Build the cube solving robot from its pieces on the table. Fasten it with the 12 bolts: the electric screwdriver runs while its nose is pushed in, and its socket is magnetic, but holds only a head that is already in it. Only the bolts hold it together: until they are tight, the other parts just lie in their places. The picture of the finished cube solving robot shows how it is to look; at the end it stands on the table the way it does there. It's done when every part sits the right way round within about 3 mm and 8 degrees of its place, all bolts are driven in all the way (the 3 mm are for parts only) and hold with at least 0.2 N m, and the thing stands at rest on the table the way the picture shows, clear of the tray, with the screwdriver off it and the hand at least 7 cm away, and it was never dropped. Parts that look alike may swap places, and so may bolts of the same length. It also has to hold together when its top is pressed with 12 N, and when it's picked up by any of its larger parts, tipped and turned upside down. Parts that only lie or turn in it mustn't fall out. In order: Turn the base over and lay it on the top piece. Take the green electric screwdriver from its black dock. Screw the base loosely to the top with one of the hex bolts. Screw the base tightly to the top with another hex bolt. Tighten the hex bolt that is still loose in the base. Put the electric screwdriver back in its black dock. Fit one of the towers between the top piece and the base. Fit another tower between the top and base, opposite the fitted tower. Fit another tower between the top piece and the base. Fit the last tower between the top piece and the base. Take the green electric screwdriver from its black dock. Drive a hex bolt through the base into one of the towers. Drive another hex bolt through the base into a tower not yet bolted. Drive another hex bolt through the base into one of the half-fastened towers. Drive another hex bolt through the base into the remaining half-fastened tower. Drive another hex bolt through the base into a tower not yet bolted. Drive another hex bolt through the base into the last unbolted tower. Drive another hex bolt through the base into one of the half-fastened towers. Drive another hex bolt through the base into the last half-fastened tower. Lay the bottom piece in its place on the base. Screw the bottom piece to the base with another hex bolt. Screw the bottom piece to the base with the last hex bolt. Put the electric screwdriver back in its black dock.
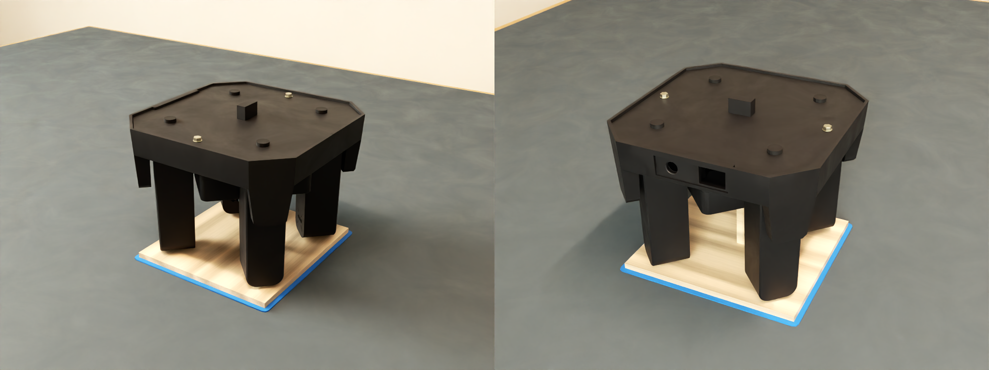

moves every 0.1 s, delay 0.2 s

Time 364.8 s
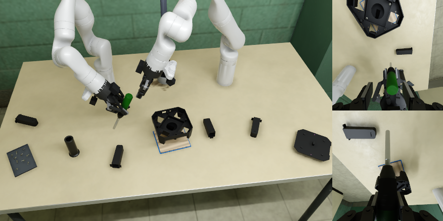C547 R456724458561579494509501600031e406608522 L476699460461592508479500402055e533625529

R458486489499506491500 L528520502497534494500e519505471
R456486488499506491500 L529518501496535495500e521503475
R454485487499507491500 L529518501496535495500e520502480
R453485487498507491500 L528517501495535496500e519501484
R454485487497507490500 L527518500494535496500e520499487
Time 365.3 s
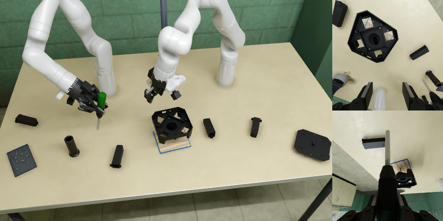C547 R434716452570569484521501598031e397610522 L490709461480596521427500432055e540629516

R454485488497507490500 L527518500493535497500e524496490
R455485489497507491500 L527518500493534498500e528494492
R458487489497507492500 L527517500493534499500e532493493
R463490491498506493500 L526519501493535500500e534494493
R470497493498505494500 L525517501493533501500e536494494
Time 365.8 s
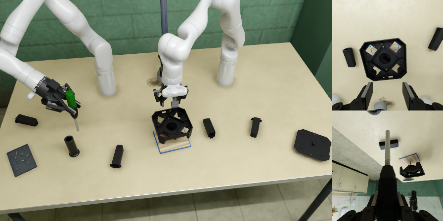C547 R409708445578556471534501594031e383615520 L505719461498599517400500490055e553627509

R478503495498503496500 L523516501494531502500e535495496
R487508496499502497500 L522516501495530502500
R493511498 L522516501495528502500
R498514500 L522515500495527503500
R500516501e490506498 L522513499496526504500e528494504
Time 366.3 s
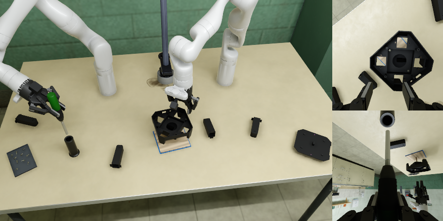C547 R396709442580548465540500592031e372621517 L518729462503600505413500549055e570624507

R501518500 L520513501497526504500
R500518500 L519512501497526504500
R500520500 L518512501497525504500
R499522500 L519512500498524505500
R500524501 L517511501499523505500
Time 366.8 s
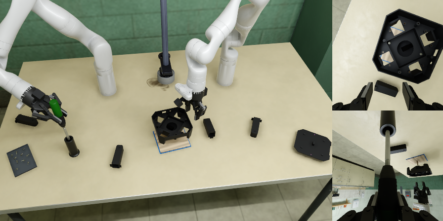C547 R396719442580548465540500592031e367624515 L529736462497600498446500584055e583622510

R500522501 L518512500499523504500
R500519500 L518512500499523504500
R500516500 L518511500500522505500
R501516500 L518512501500522505500
R500515500 L518512501500523505500
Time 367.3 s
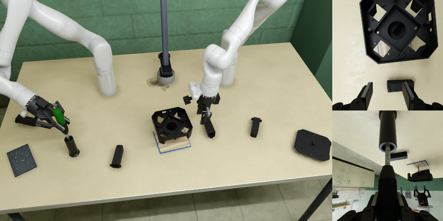C547 R396730442580548465540500592031e361630511 L539742462488599498488500599055e598623509

R500514500 L518513501501523505500e534521486
R499512499 L517513501502523504500
R500510499 L518513501502523504500
R500507500 L518513501502524504500
R500506500 L519513501502524504500
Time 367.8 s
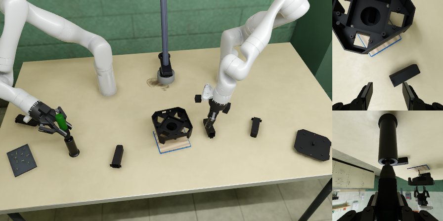C547 R396738442580548465540500592031e357634507 L548748463480598507530500595055e615632504

R499505500 L518513502503524504500e528536482
R500504500 L519514501504524504500e532546479
R500503500 L520515502504525503500e529550478
R500502500 L520514502504525502500e519544481
L520514502504525502500e514543482
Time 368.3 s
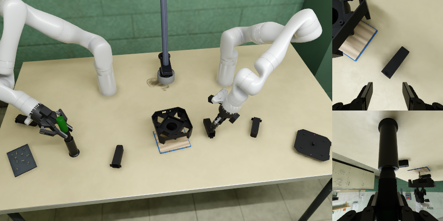C547 R396741442580549465540500592031e356637506 L558755464478595521569501572055e631650496

R500500499 L521514502504525502500e511546482
L521514501505524501500
R500501499499500500525 L519512501505524501500e496528485
L515510501504520500500
L510507501503514499500
